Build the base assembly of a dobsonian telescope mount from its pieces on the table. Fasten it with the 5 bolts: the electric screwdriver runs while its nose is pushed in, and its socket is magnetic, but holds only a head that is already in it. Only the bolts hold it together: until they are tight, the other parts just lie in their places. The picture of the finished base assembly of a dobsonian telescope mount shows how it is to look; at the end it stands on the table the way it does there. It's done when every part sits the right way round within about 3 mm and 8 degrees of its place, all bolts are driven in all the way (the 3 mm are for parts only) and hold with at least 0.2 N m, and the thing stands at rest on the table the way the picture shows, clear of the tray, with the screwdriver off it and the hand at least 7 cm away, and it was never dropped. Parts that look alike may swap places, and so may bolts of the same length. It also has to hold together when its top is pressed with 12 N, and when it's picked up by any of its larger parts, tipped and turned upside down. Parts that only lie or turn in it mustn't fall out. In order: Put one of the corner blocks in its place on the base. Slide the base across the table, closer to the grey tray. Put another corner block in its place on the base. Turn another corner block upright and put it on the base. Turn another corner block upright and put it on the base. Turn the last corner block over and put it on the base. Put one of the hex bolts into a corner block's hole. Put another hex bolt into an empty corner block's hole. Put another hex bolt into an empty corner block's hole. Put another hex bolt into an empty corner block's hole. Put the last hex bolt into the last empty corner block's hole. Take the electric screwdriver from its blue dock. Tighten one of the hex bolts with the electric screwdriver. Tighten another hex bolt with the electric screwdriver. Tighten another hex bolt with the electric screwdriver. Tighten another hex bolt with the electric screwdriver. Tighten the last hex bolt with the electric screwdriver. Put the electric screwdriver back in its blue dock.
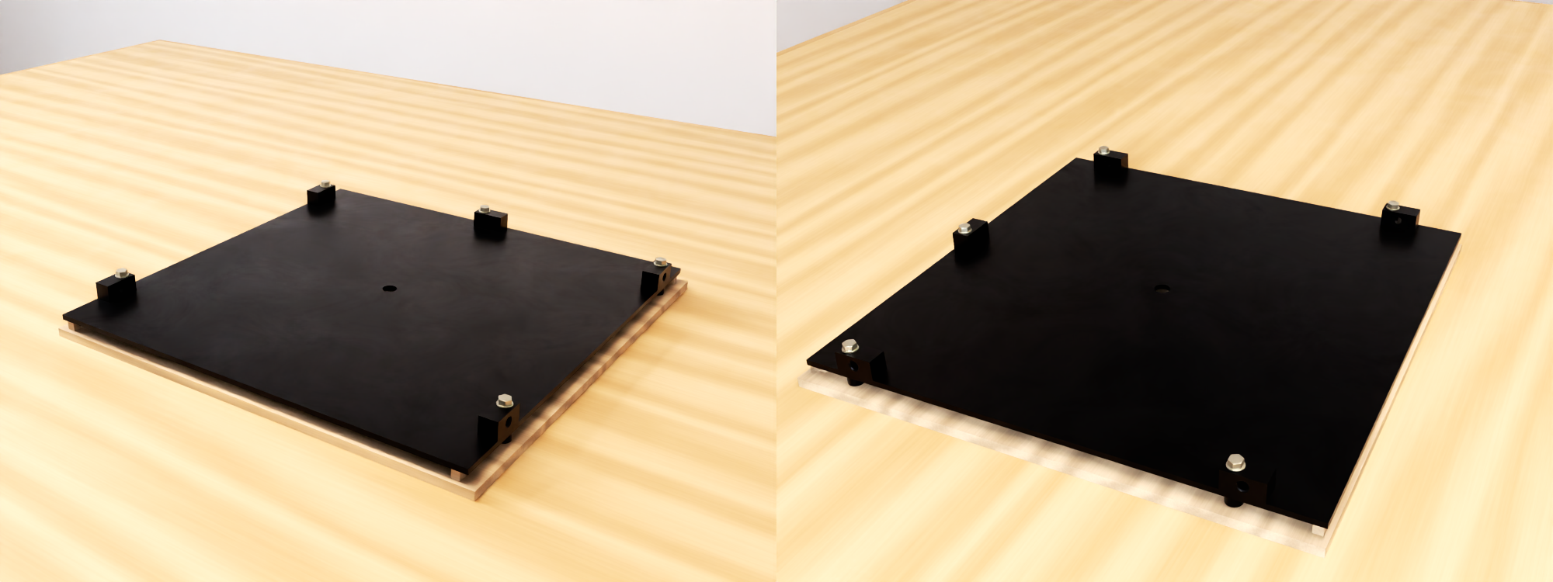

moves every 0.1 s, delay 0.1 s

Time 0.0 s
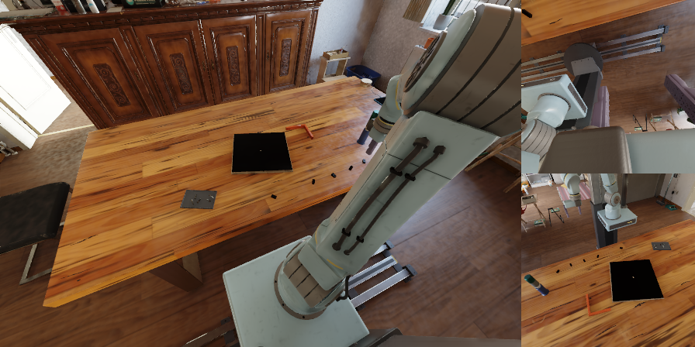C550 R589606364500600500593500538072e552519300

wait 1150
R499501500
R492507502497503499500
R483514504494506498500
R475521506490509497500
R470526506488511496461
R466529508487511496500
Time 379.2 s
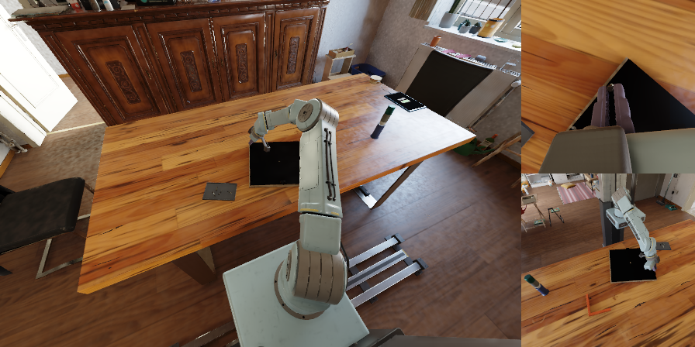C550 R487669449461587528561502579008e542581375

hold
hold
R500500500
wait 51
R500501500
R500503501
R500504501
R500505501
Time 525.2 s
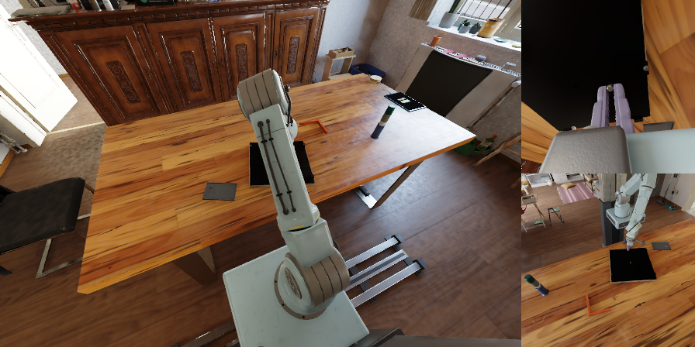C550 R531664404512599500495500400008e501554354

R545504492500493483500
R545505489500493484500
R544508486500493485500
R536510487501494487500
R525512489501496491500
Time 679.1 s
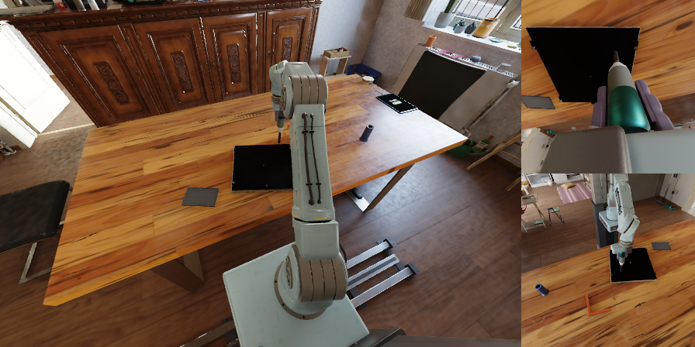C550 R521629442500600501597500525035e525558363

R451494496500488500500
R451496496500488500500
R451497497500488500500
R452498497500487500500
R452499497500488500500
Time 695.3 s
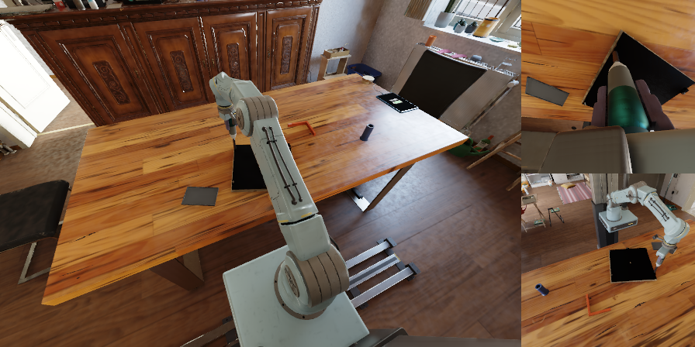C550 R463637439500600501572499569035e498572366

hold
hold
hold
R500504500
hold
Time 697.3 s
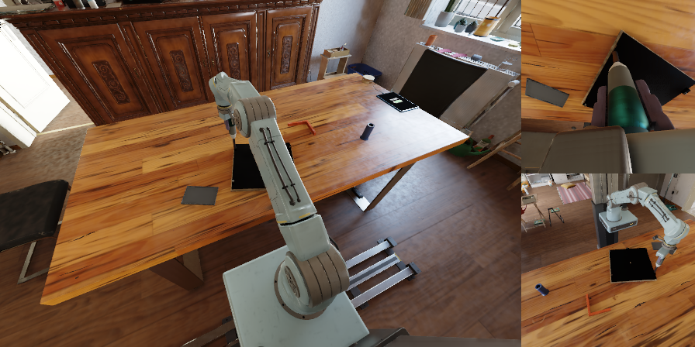C550 R463637439500600501573499568035e496572365

hold
hold
hold
R500505500
hold
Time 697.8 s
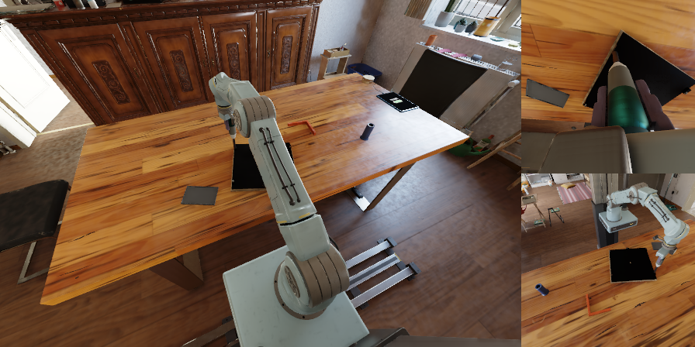C550 R463637439500600501573499568035e496572365

R500505501
R500505501499501501500
hold
R500505500
R500499500500500500500
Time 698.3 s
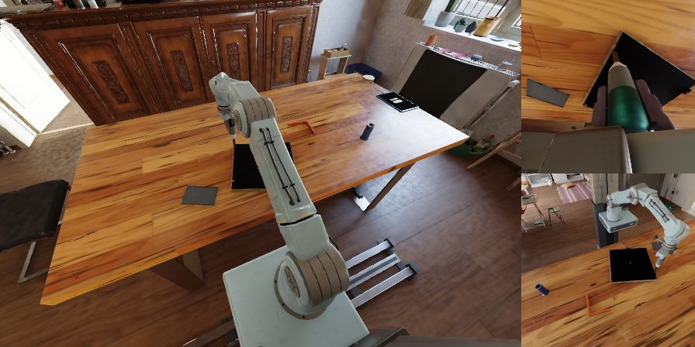C550 R463637439500600501573499568035e496573365

hold
R500502501500500500500
R500503501
hold
hold
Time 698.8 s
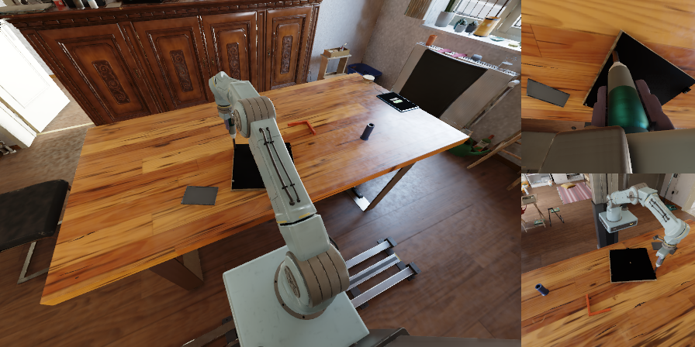C550 R463637439500600501574499568035e496573365

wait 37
R500501500
R500492500
R500482497
R500477484500502500500
R500478470500505500500
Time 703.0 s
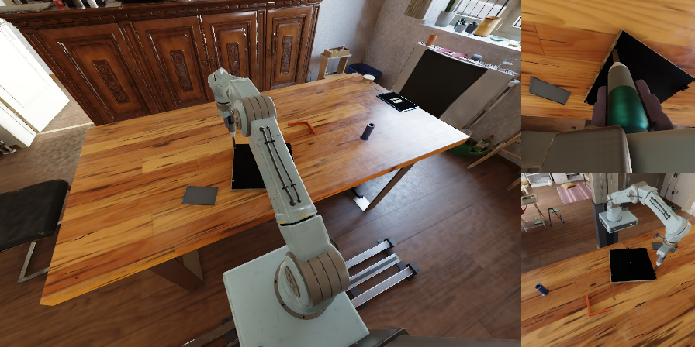C550 R463632437500600501574499567035e496571364

R501482460500506500500
R502486454500507500500
R503490451500507500500
R503492450500507500500
R502494449500508500500
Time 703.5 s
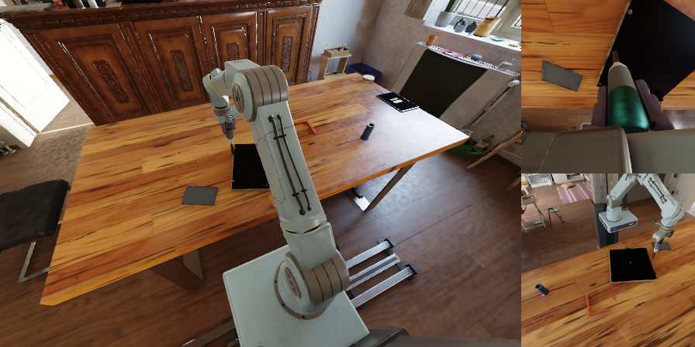C550 R464625414499600501582500558035e500548349

R501496449500508500500
R502499450500507500500
R502502452499506500500
R502505462499505500500
R501508476500504499500
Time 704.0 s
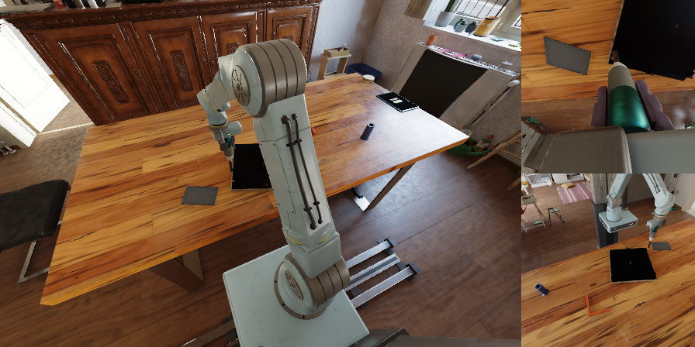C550 R464625388499600501589501546035e503532330

R501507489
R500503496
hold
hold
hold
hold
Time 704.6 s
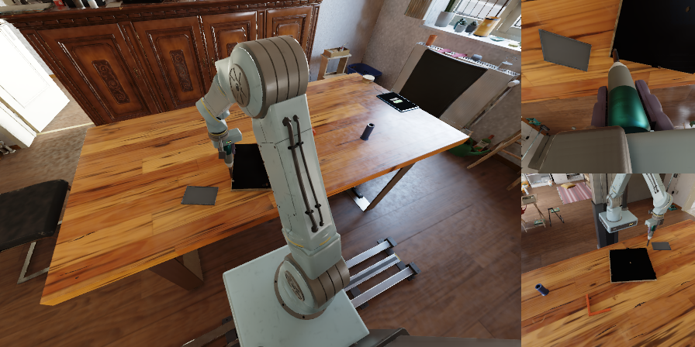C550 R464628383499600501590500544035e502531327

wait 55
R500501500
R501505499
R501508499
R501509499
R501508500
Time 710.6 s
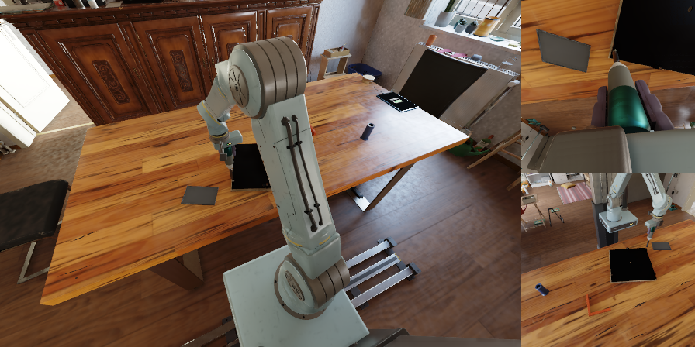C550 R465631383499600501590500544035e502531328

R501505500
hold
R500499500
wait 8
R500501500
R500504500e501505501
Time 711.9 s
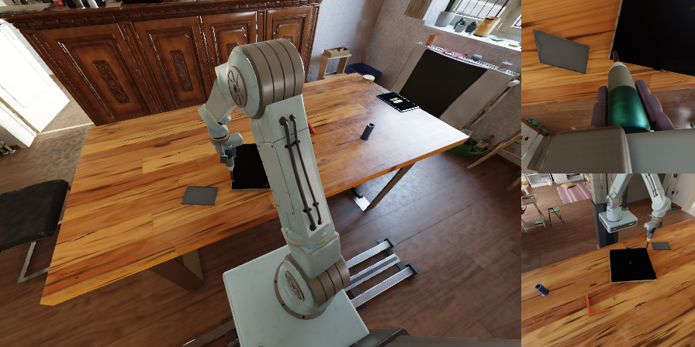C550 R465633383499600501590500544035e501532329

R500504500
hold
hold
hold
hold
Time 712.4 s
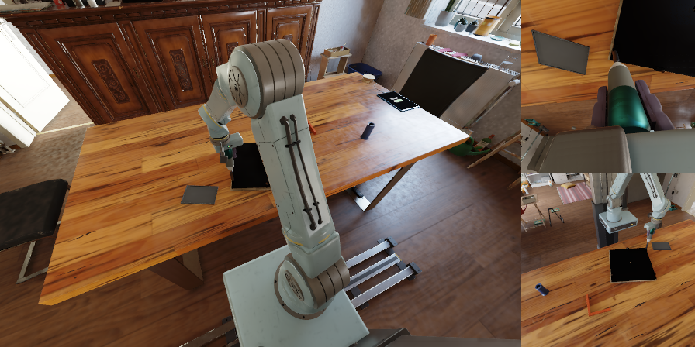C550 R465633383499600501590500544035e502532329

hold
hold
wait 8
R500500499
R499500499
hold
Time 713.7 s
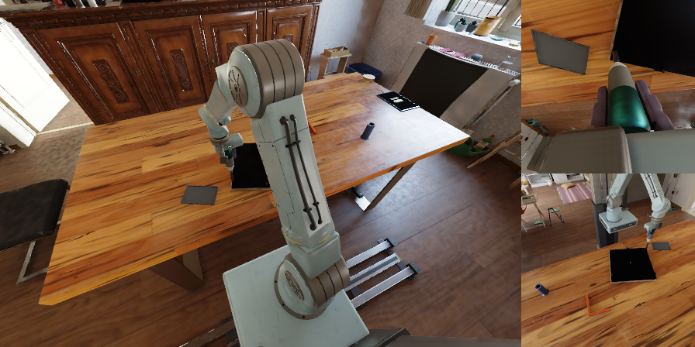C550 R465633383499600501590500544035e502532329

hold
hold
hold
hold
hold
hold
hold
hold
R500500500
R500501500
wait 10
R500501500
R500502500
hold
R500503500
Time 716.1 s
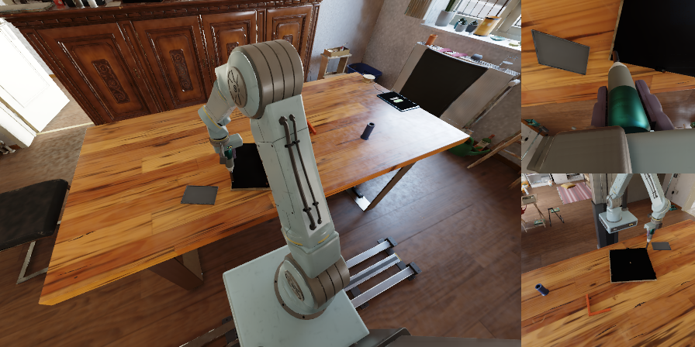C550 R464634383500600501590500544035e501532329

hold
hold
R501503500
hold
R500503500
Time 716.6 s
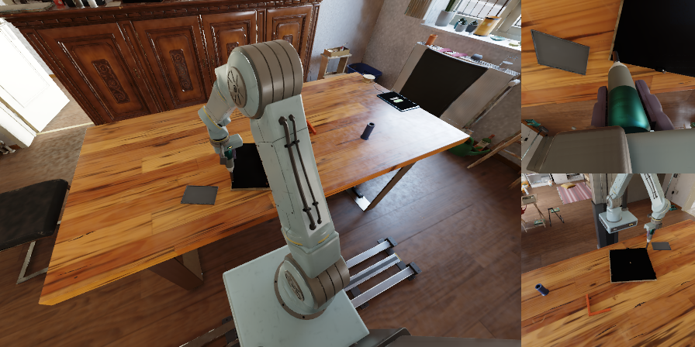C550 R465634383499600501590500544035e501533330

hold
R500503500
hold
hold
R500504500
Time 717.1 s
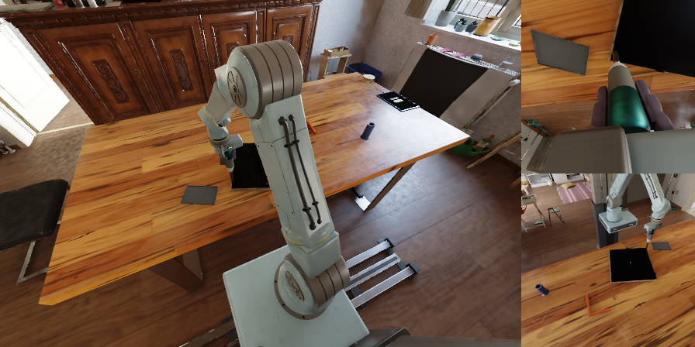C550 R464634383500600501590500544035e501533330

hold
hold
hold
hold
hold
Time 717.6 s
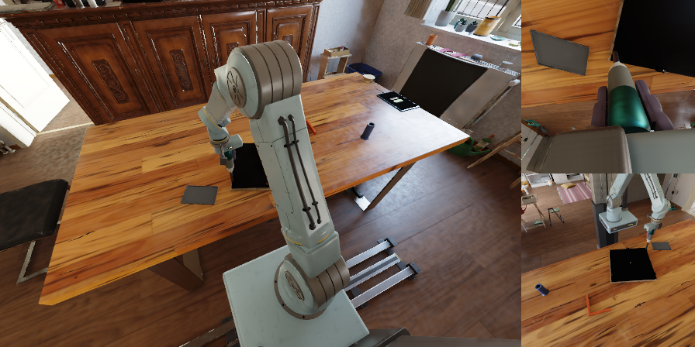C550 R464635383500600501590500544035e501533330

Re499504499
hold
hold
hold
hold
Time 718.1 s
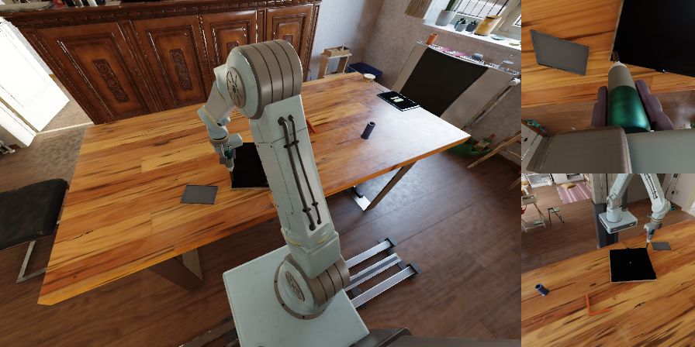C550 R464634383500600501590500544035e501532329

hold
R501503500
hold
R500504500
hold
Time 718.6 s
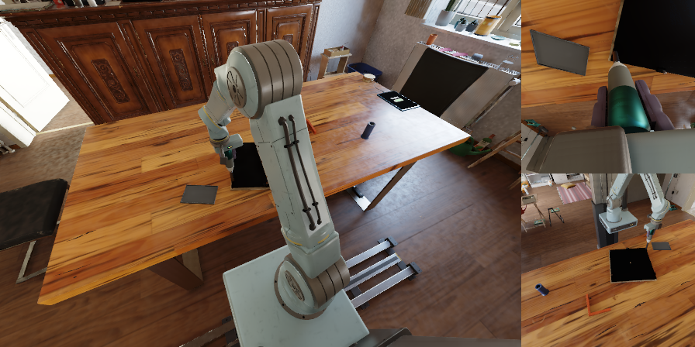C550 R465634383499600501590500544035e501532329

R500503501500501500500
R501503501
R501504500
R500504500
hold
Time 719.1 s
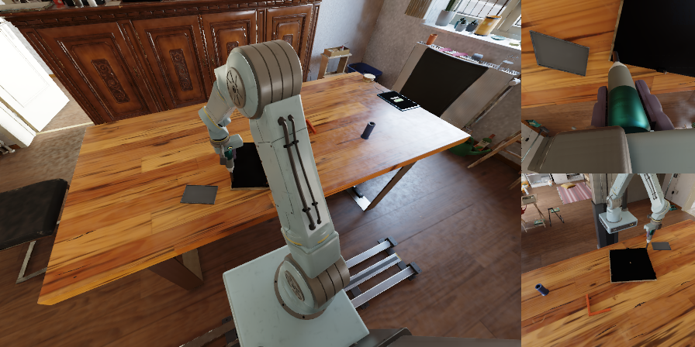C550 R465634383499600501590500543035e501533330

R500504500
hold
hold
R500504501
R500504501500501500500
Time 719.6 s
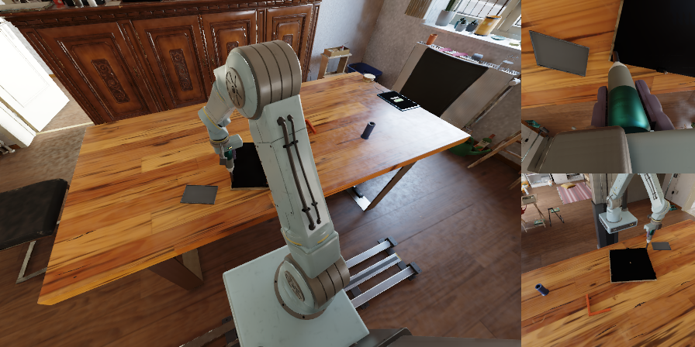C550 R464635383500600501590500543035e500533330

hold
R501504500
hold
hold
R500504500500501500500
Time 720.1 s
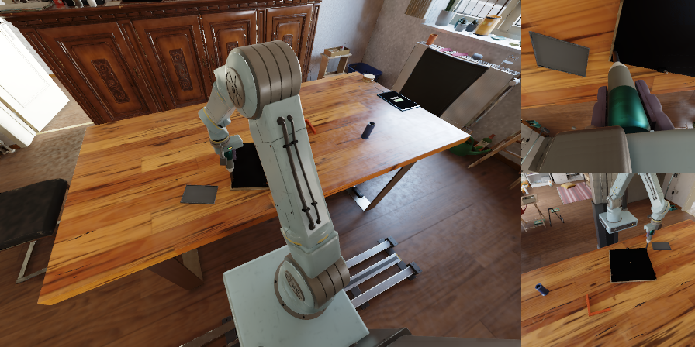C550 R464635383500600501590500543035e500533330

hold
hold
R500505500
hold
hold
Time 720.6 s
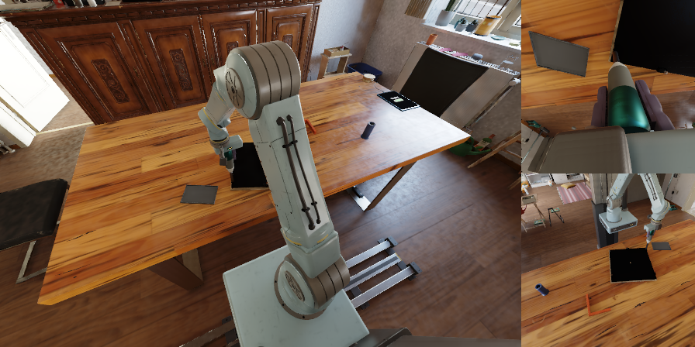C550 R464635383500600501590500543035e500533330

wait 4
R500504500500501500500
hold
hold
R501505500
hold
